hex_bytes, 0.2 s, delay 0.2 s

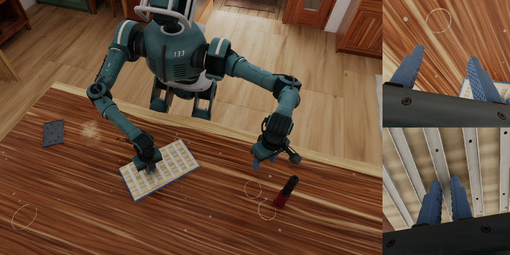R -183 1042 563, 0 100 0, 86 0 52, 13. L 241 809 465, 0 100 0, -89 0 -45, 58. Base. Camera 1072, -1 80 61, 100 1 0

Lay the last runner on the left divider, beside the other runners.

800800800800800800EF08DC6637C07F480EAEB799800800800
